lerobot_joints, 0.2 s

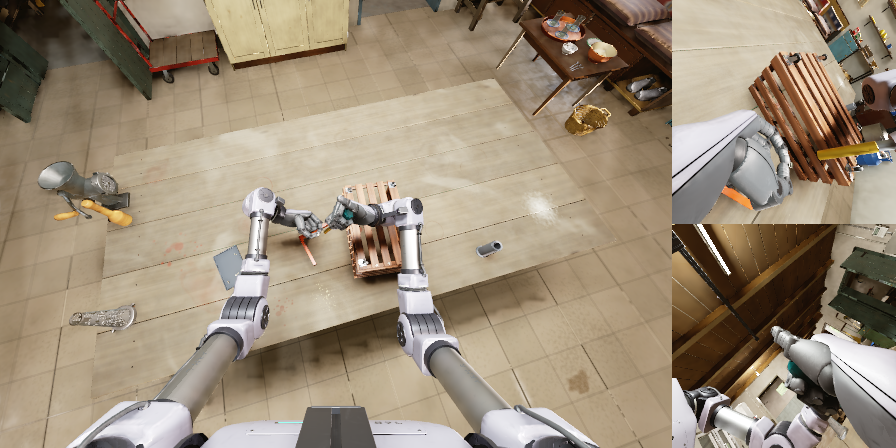R joints 16 -4 85 118 -101 9, 389 4 370, -81 52 28, 59 70 40, 0, tips 69 94 79, 21 32 68, 5 29 61, -10 28 59, -27 39 71. L joints 23 -2 73 55 -103 19, 451 59 145, -71 -64 -28, -66 49 57, 0, tips 15 -40 108, 21 -51 110, 5 -44 68, -12 -41 60, -27 -38 54. Torso joints 702. Base. Head 0 69. Camera 216 0 869, 36 0 -93, 0 -100 0
{"right_j1.pos": 16.4, "right_j2.pos": -3.8, "right_j3.pos": 84.8, "right_j4.pos": 117.9, "right_j5.pos": -100.9, "right_j6.pos": 9.3, "right_grip.pos": 0, "right_thumb_x.pos": 68.9, "right_thumb_y.pos": 93.6, "right_thumb_z.pos": 79.5, "right_index_x.pos": 20.6, "right_index_y.pos": 31.9, "right_index_z.pos": 68.1, "right_middle_x.pos": 5.0, "right_middle_y.pos": 28.8, "right_middle_z.pos": 61.2, "right_ring_x.pos": -10.3, "right_ring_y.pos": 27.5, "right_ring_z.pos": 58.8, "right_little_x.pos": -27.1, "right_little_y.pos": 38.7, "right_little_z.pos": 70.7, "left_j1.pos": 23.0, "left_j2.pos": -1.7, "left_j3.pos": 72.6, "left_j4.pos": 54.6, "left_j5.pos": -102.7, "left_j6.pos": 18.6, "left_grip.pos": 0, "left_thumb_x.pos": 14.9, "left_thumb_y.pos": -39.7, "left_thumb_z.pos": 108.2, "left_index_x.pos": 21.1, "left_index_y.pos": -50.6, "left_index_z.pos": 109.9, "left_middle_x.pos": 5.0, "left_middle_y.pos": -43.6, "left_middle_z.pos": 68.1, "left_ring_x.pos": -11.5, "left_ring_y.pos": -41.0, "left_ring_z.pos": 60.3, "left_little_x.pos": -27.3, "left_little_y.pos": -38.4, "left_little_z.pos": 54.2, "t1.pos": 701.6, "forward.pos": 0.0, "left.pos": 0.0, "turn_left.pos": 0.0, "pan.pos": 0.0, "tilt.pos": 68.8}

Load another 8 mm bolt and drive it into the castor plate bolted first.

{"right_j1.pos": 16.4, "right_j2.pos": -3.8, "right_j3.pos": 85.0, "right_j4.pos": 117.7, "right_j5.pos": -100.9, "right_j6.pos": 9.3, "right_grip.pos": 0, "right_thumb_x.pos": 64.2, "right_thumb_y.pos": 95.1, "right_thumb_z.pos": 79.6, "right_index_x.pos": 20.6, "right_index_y.pos": 34.0, "right_index_z.pos": 64.0, "right_middle_x.pos": 5.0, "right_middle_y.pos": 32.8, "right_middle_z.pos": 58.3, "right_ring_x.pos": -10.3, "right_ring_y.pos": 30.4, "right_ring_z.pos": 54.4, "right_little_x.pos": -27.1, "right_little_y.pos": 39.2, "right_little_z.pos": 67.7, "left_j1.pos": 22.7, "left_j2.pos": -3.4, "left_j3.pos": 74.8, "left_j4.pos": 54.4, "left_j5.pos": -103.1, "left_j6.pos": 23.8, "left_grip.pos": 0, "left_thumb_x.pos": 15.4, "left_thumb_y.pos": -41.6, "left_thumb_z.pos": 106.9, "left_index_x.pos": 21.2, "left_index_y.pos": -48.7, "left_index_z.pos": 108.4, "left_middle_x.pos": 5.0, "left_middle_y.pos": -43.6, "left_middle_z.pos": 68.0, "left_ring_x.pos": -11.4, "left_ring_y.pos": -41.0, "left_ring_z.pos": 60.6, "left_little_x.pos": -27.2, "left_little_y.pos": -38.4, "left_little_z.pos": 54.5, "t1.pos": 701.7, "forward.pos": 0.0, "left.pos": 0.0, "turn_left.pos": 0.0, "pan.pos": -0.1, "tilt.pos": 68.8}
